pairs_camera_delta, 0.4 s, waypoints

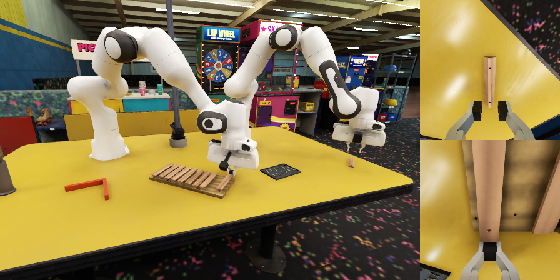R 87 129 831, -1 95 30, -91 -13 40, 0. L 687 43 985, 0 95 30, 83 17 -53, 22. Camera 401, 1 -95 -30

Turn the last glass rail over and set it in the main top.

R: position x=-7 y=+5 z=-15 grip=+1 | L: position x=+0 y=+0 z=+0
